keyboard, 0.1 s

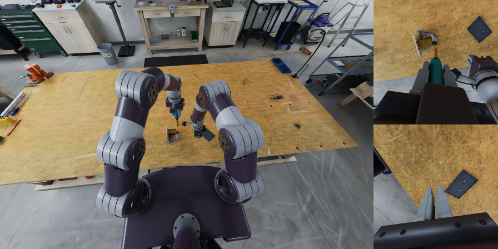R 83 776 405, 11 99 1, 5 -1 100, 10. L -63 609 471, 0 100 0, 96 0 -28, 29. Base. Camera 927, 0 84 54, 100 0 0

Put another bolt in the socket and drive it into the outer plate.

R> d11 f12 w10 k2 e9 L> x29
